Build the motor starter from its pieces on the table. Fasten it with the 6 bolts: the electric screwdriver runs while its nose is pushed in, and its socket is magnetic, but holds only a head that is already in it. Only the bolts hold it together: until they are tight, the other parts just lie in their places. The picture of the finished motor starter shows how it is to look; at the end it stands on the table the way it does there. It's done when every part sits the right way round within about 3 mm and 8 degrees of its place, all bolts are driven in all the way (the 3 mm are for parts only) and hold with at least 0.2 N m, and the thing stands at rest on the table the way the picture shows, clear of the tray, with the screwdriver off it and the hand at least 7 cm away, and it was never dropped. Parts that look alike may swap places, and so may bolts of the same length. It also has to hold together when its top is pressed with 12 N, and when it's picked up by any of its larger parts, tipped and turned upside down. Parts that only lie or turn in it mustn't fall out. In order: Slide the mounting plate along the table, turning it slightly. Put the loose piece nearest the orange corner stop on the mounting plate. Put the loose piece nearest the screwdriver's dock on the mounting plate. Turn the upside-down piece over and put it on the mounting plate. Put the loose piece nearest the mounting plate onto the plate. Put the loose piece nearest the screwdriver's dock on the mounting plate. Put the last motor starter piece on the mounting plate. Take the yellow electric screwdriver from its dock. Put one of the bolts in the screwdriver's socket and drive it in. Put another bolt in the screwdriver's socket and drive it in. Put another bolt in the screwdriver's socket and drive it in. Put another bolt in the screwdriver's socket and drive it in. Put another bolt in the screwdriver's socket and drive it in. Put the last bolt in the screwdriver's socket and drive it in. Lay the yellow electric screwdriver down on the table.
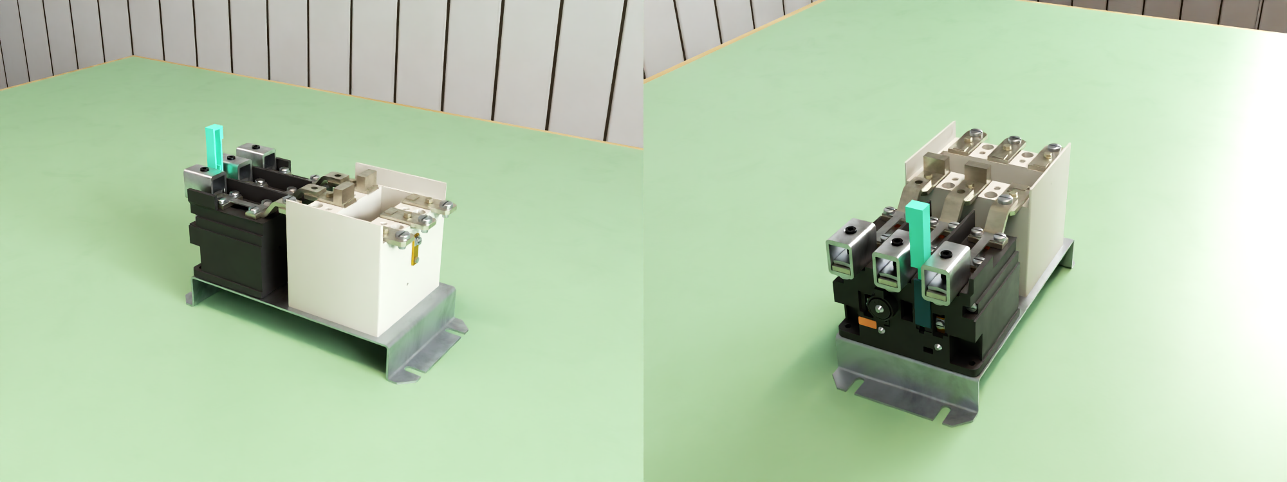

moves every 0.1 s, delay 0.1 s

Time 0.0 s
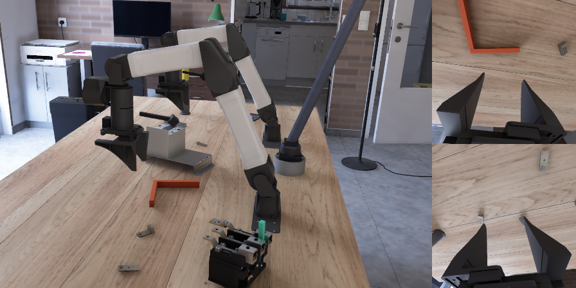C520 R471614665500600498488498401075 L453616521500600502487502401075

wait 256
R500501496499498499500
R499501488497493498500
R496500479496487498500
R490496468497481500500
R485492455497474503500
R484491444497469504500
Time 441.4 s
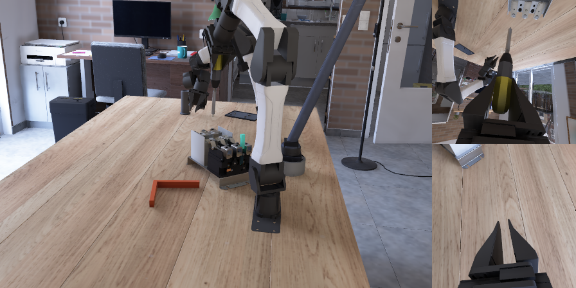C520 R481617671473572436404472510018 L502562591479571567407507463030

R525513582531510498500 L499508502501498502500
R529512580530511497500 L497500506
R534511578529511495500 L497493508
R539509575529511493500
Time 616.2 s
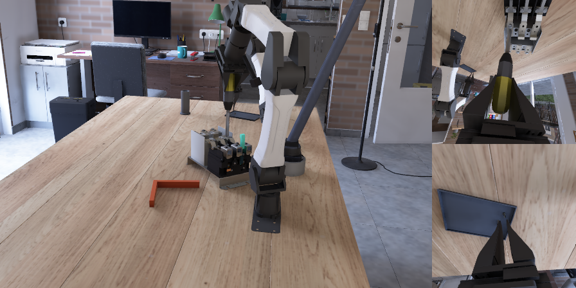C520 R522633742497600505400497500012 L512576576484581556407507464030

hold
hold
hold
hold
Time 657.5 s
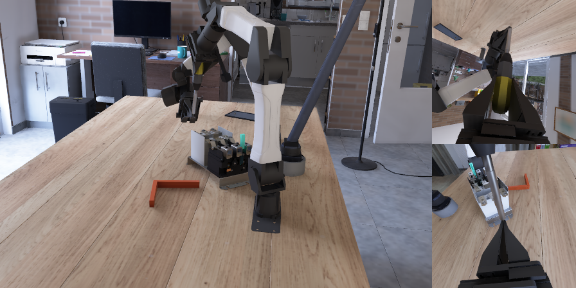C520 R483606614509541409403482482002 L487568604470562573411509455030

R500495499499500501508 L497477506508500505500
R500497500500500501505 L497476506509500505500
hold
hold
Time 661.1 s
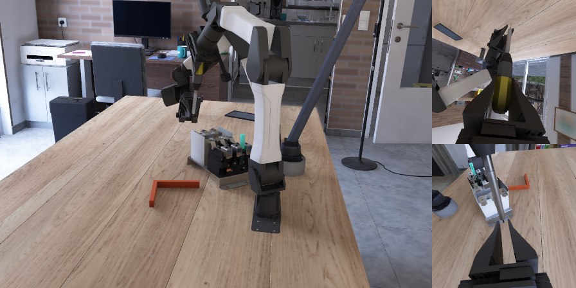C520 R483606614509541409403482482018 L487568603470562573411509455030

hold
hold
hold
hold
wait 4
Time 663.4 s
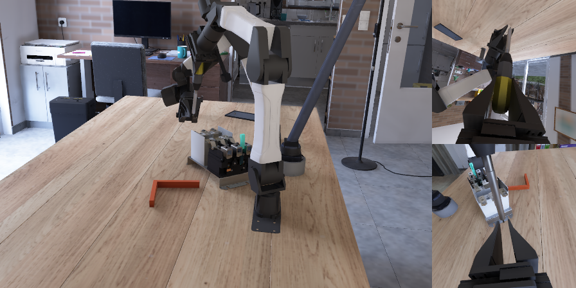C520 R483606614509541409403482482018 L487568603470562573411509455030

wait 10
L499471502
L502463495510500505500
R501501502501499500500 L505460491
R500508506503499497500 L507459490509501503500
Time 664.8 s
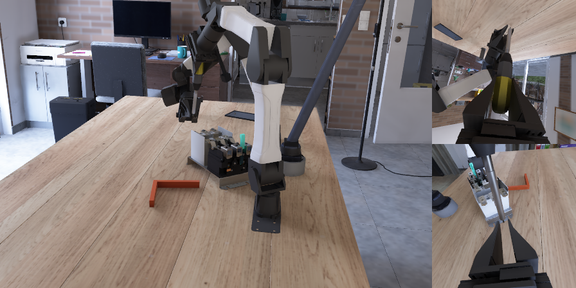C520 R483606614509541409403482482018 L487568603470562572411509455030

R501509510504499497500 L510458483508501503500
R502507513 L512456474506501504500
R500508521505498501500 L519463462502501504500
R498509530506498507500 L527474448496500503500
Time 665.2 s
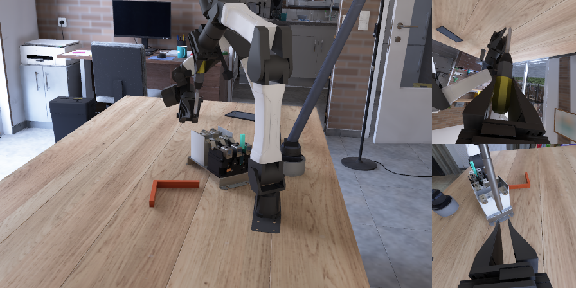C520 R484607616509542410403483482018 L489565598471564571411509455030

R493516541510496516500 L534482439493501502500
R489526552515495526500 L539487435492502501500
R488532561519493532500 L538492437493502500500
R491535567522490533500 L535496444494502500500
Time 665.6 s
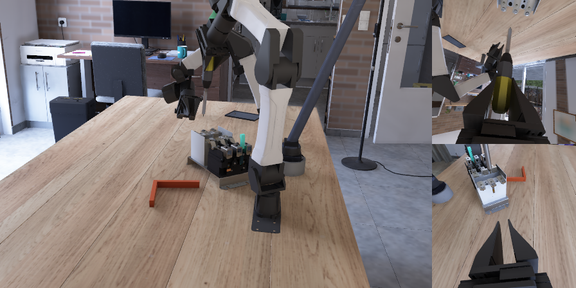C520 R481609626502549413406471481018 L497562585471568568411507455030

R493537571524488533500 L524501458496501501500
R495537573526486532500 L513506476499501503500
R498536574527486529500 L505511489
R500534575528485527500 L500512498501500504500
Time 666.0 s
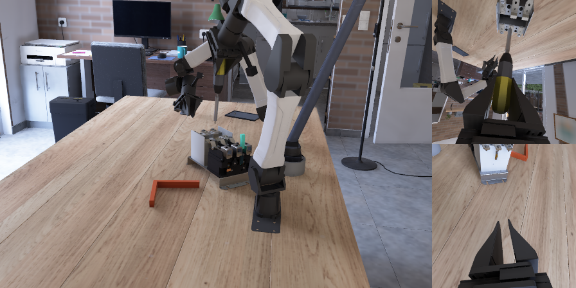C520 R480617647490565425420450467018 L505565572475573563411507456030

R502532577528485524500 L497507503502500505500
R504530579529484522500 L494498507
R507529581529484519500 L493491508507500507500
R510527581528483516500
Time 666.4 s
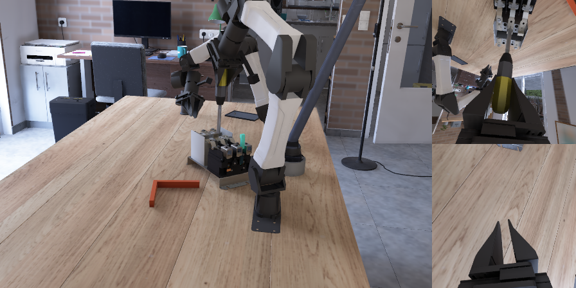C520 R482623667482578440435445448018 L506571570476577559411506456030

R513526581528483513500
R516524580528483510504
R519522579527483508500
R522520579527483506500 L494486507
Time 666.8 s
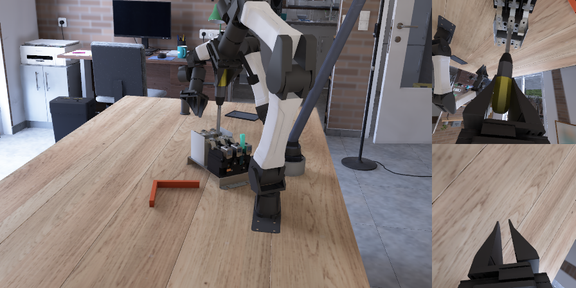C520 R486627685479586454445451432022 L506571570476577559411506456030

R525517579527483504500
R528514578526484502500
R531510577525484500500
R534507577525484499500
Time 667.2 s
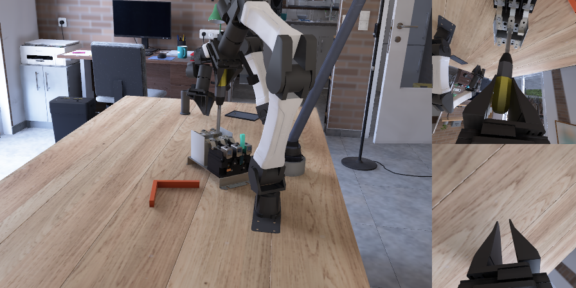C520 R494630704479593471455465418022 L506571571476577559411506456030

R536505576524484497500
R539505575523483495504
R541502574522484493500
R544500572521484492500
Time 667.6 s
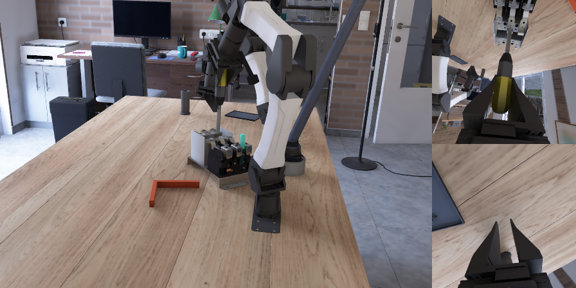C520 R504631722483598487464482408026 L506571571476577559411506456030

R547498569520485491500
R548497566519487490500
R545502555516489490500
R540512541511491490500
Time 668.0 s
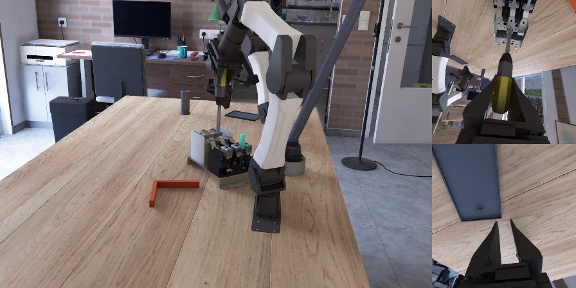C520 R519629739491600502474500404026 L506571571476577559411506456030

R530520527506493492500
R519525514502494494500
R512527505499496495500
R508524502498497496500
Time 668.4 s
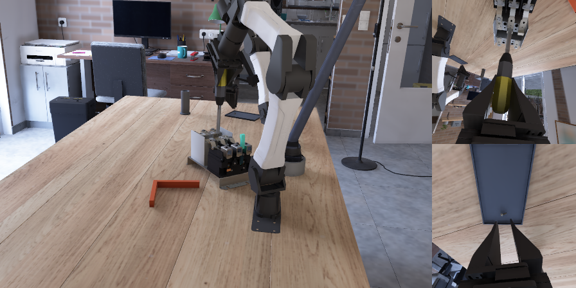C520 R525632744495600507478505403026 L506571571476577559411506456030

R505518503
hold
R503506503501499499500 L495486507508500506500
R500497502502500500500 L496487506507500504500
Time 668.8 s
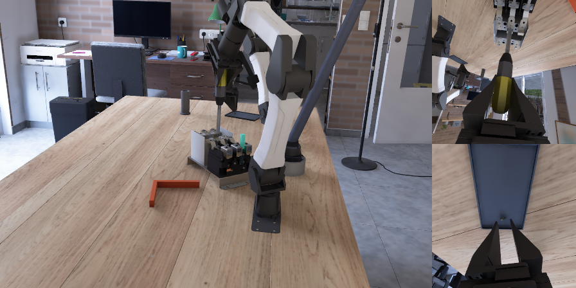C520 R526634744496600505479504402026 L506571571476577559411506456030

R500494501 L496487506507500503500
R500494501502500500500
hold
hold
R501494502
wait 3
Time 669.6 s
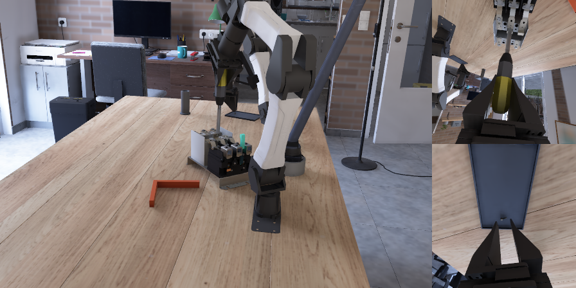C520 R525634744496600505479504402026 L506571570476577559411507455030

hold
hold
hold
hold
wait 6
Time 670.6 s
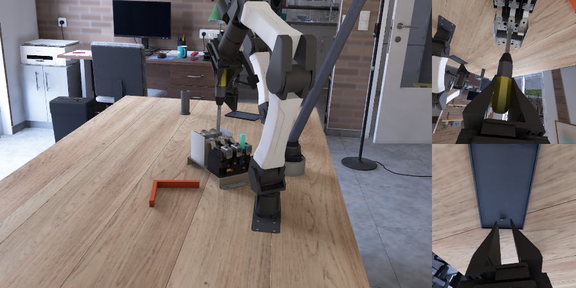C520 R525634744496600505479504402026 L506571570476577559411507455030

hold
hold
hold
hold
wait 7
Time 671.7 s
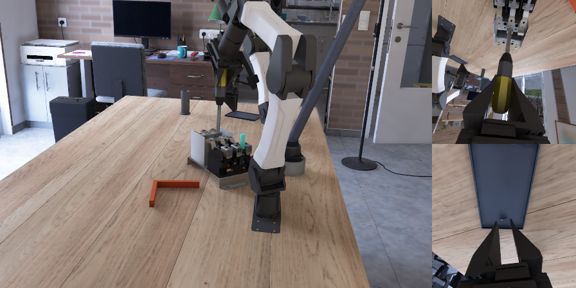C520 R525634744496600505479504402026 L506571570476577559411507455030

hold
hold
hold
hold
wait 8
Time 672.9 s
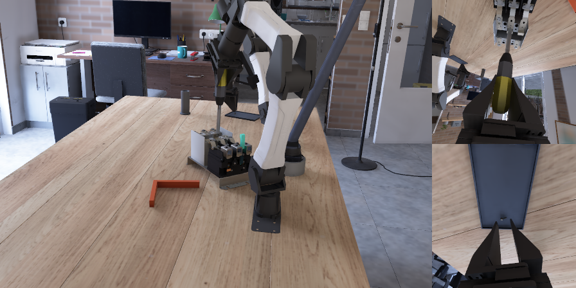C520 R525634744496600505479504402026 L506571570476577559411507455030

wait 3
L498488505506501503500
L499491501504502503500
L499491500503502503500
L498488504505501503500
L497487506507500503500
hold
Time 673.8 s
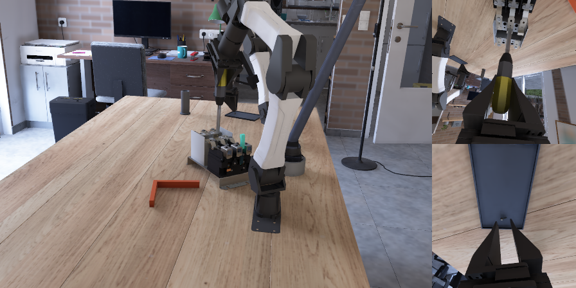C520 R525634744496600505479504402026 L505571570476577559411506456030

hold
hold
hold
hold
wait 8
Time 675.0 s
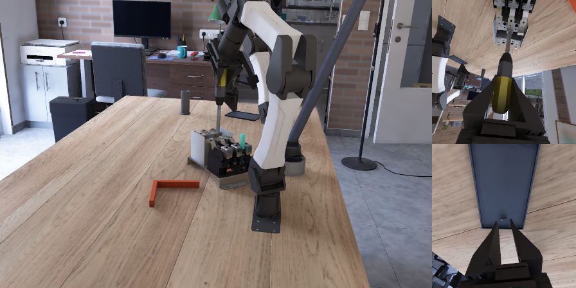C520 R525634744496600505479504402026 L505571570476577559411506456030

hold
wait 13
L498488504506500502500
L500491500504499501500
hold
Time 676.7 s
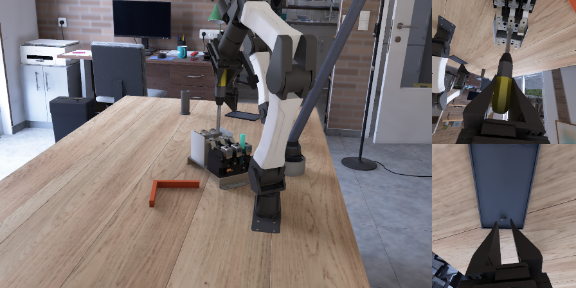C520 R525634744496600505479504402026 L505571570476577559411506456030

L498488503505499502500
L496486506506500503500
hold
hold
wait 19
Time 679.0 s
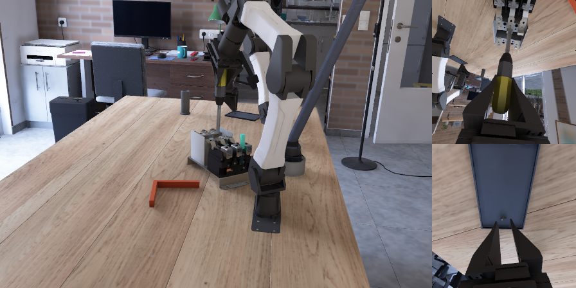C520 R525634744496600505479505402026 L505571570476577559411506456030

hold
hold
hold
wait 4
L497486505
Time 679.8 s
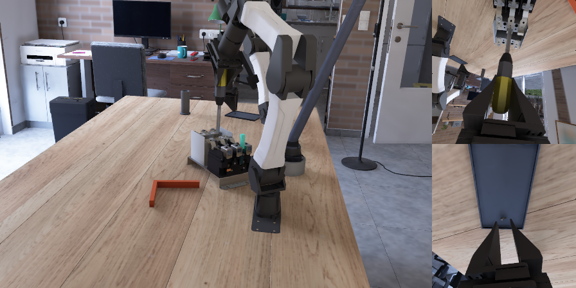C520 R525634744496600505479505402026 L505571570476577559411506456030

L499489502505499501500
L502492498503498500500
L500490501504498501500
L497487505506499503500
L496486507507500504500
L495485507
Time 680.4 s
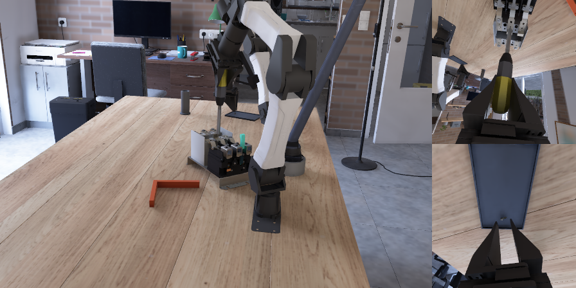C520 R525634744496600505479505402026 L506571570476578559411507455030

hold
hold
hold
hold
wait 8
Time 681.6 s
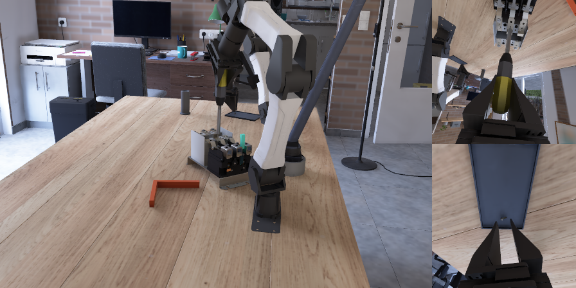C520 R525634744496600506479505402026 L506571570476577559411507455030

hold
hold
hold
hold
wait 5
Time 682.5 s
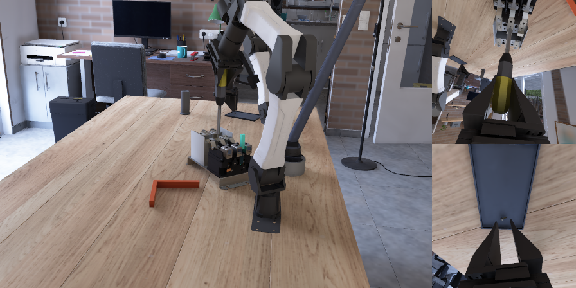C520 R525634744496600506479505402026 L506571570476577559411507455030

hold
hold
hold
hold
hold
hold
hold
L493483510509500505500
L492481513511500506500
L493483511509500505500
L495486507507500504500
L496488505
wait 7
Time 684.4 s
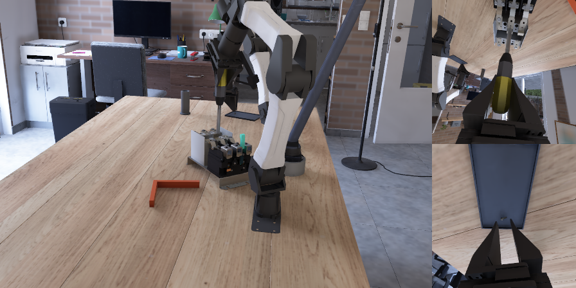C520 R525634744496600506479505402026 L505571570476577559411507455030

hold
hold
hold
hold
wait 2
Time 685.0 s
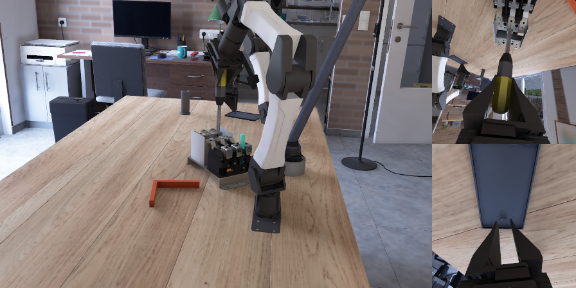C520 R525634744496600506479505402026 L505571570476577559411507455030

hold
hold
hold
hold
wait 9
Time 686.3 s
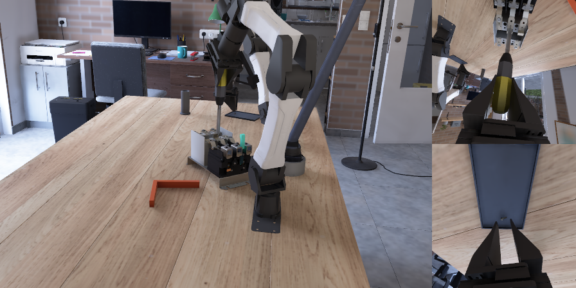C520 R525634744496600506479505402026 L506571570476577559411507455030

hold
L496490508505500503500
L495493509
L494494511504500502500
L493496511503500502500
L493497512
L493498512503500501500
L493497512503500501500
L493497511503500501500
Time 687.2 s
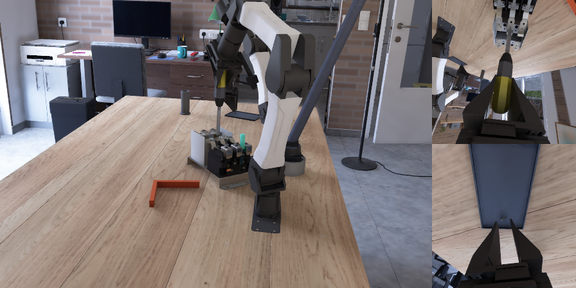C520 R525634744496600506479505402026 L505572571477578558411507455030

L493501509501500501500
L494503507500500500500
L495502505500500500500
hold
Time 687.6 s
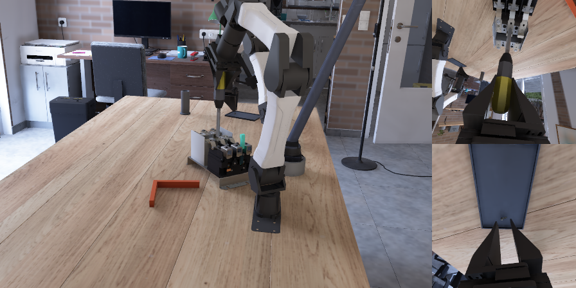C520 R525634744496600506479505402026 L505574572478580556411507455030

L496497504502500501500
L497494503503500502500
L497493503504500502500
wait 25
L498494503503500502500
L499498501501500501500
L501503498498500499500
L503510494495500497500
L505517489491500495500
L507524484487500493500
L509531479483499491500
L511533477482499490500
L512535475481499490500
L512534475481499489500
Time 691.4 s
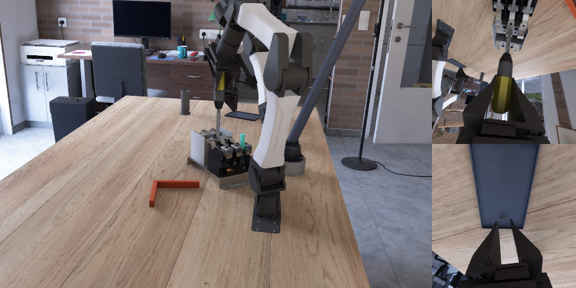C520 R525634744496600506479505402026 L505575572478581555411506455030

L512534475
hold
hold
hold
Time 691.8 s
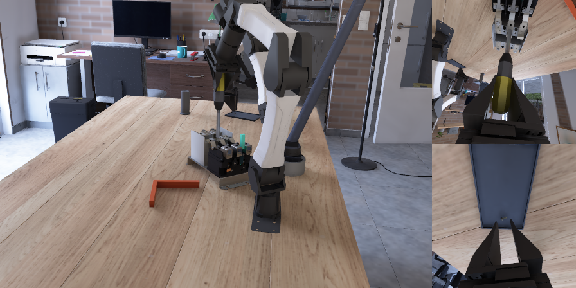C520 R525634744496600506479505402026 L505575572478581554411506455030

hold
hold
hold
L512533475
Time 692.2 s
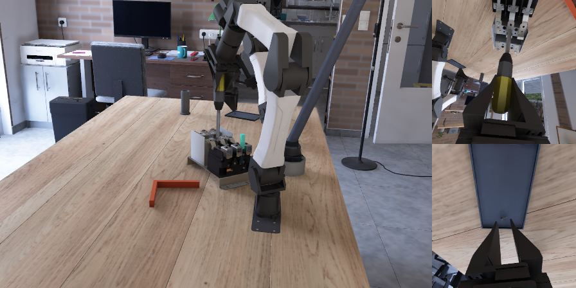C520 R525634744496600506479505402026 L505575572478581554411506455030

hold
hold
hold
hold
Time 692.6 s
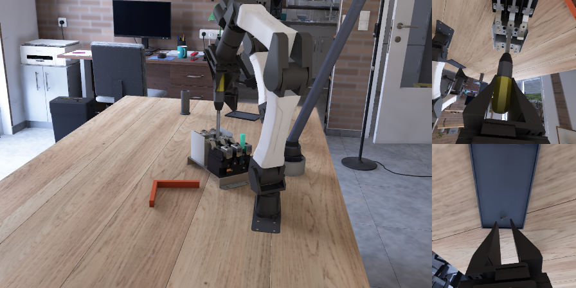C520 R525634744496600506479505402026 L505575572478581554411506455030

hold
hold
hold
hold
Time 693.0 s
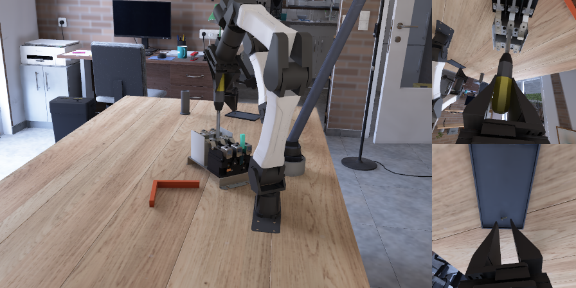C520 R525634744496600506479505402026 L505576572478581554411506455030

L513532476
hold
L513533476
hold
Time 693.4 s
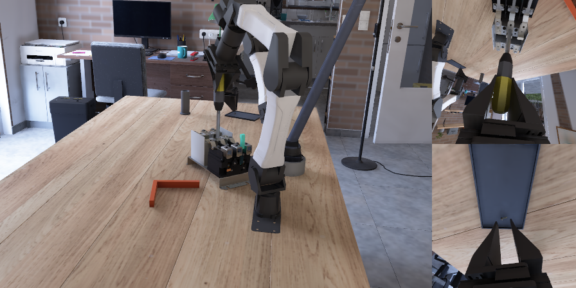C520 R525634744496600506479505402026 L505576572478581554411506455030

hold
hold
hold
hold
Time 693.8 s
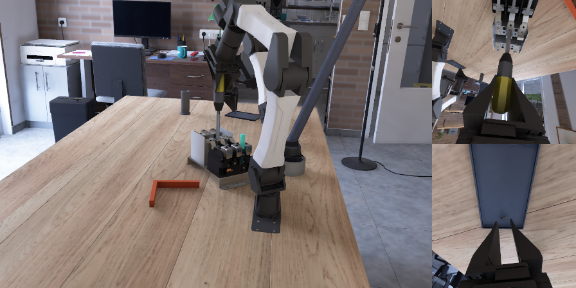C520 R525634744496600506479505402026 L505576572478581554411506455030

hold
L513533475
hold
hold
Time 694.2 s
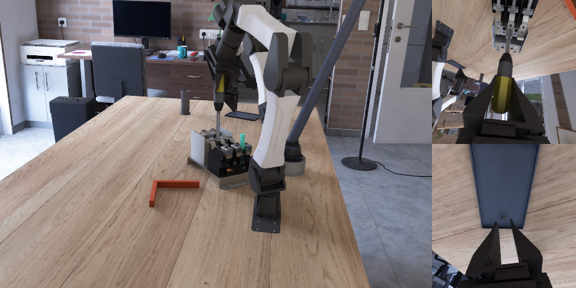C520 R525634744496600506479505402026 L505576572478581554411506455030

hold
L513532475
L513532476
hold
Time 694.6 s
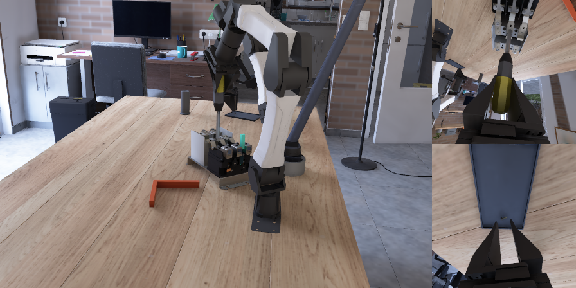C520 R525634744496600506479505402026 L504576572478581554412506454030

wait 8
L512530477483501491500
L509523484487500493500
L505515491492500496500
L502505497497500499500
L499495501502500502500
L498483502507500504500
L498474503511500507500
L498469503513500508500
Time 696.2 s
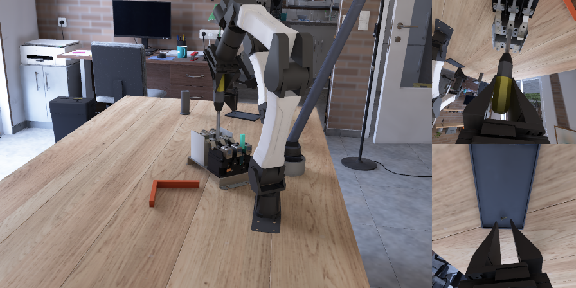C520 R525634744496600506479505402026 L505575572477580555412507454030

L498466501514500509500
L499464500515500509500
L500464498515500510500
L500471499512500508500
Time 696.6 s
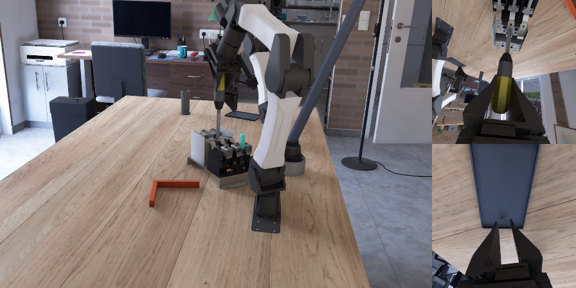C520 R525634744496600506479505402026 L505573571477579557412507454030

L499480501509500506500
L497488504505500504500
L496492506504500503500
hold
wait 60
